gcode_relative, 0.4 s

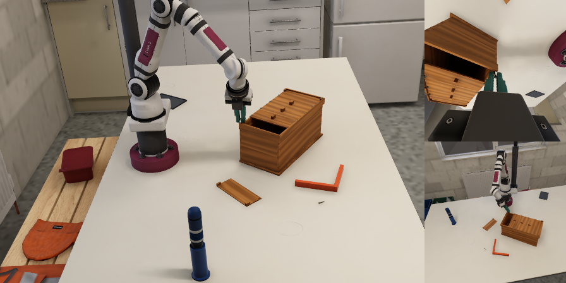R 311 -36 168, 1 44 -90, -99 15 6, 6. Camera 363 -1603 975, -8 87 -49, 100 5 -8

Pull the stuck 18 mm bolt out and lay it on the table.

G91 G1 X0.2 Y-0.5 Z-3.0 A0.0 B0.0 C0.0 S0.0
